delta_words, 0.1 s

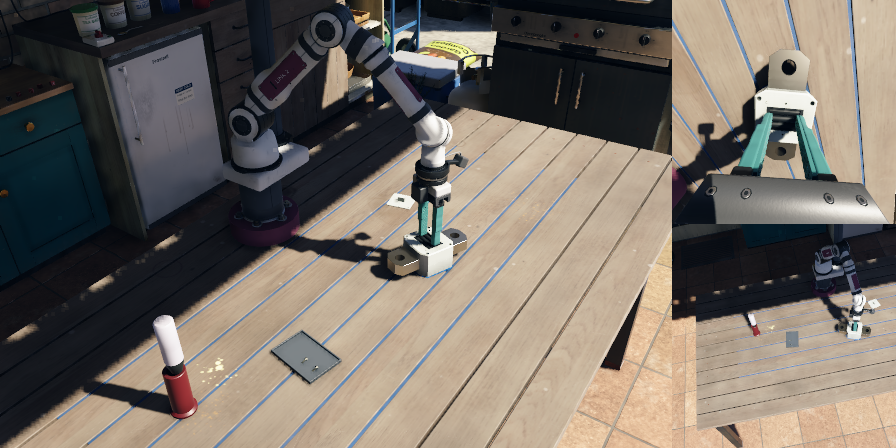R 167 785 1122, 0 100 0, 50 0 -87, 34. Camera 860, -2 56 83, 100 4 0

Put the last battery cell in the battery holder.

R right 4 up 1 away 1 close 34
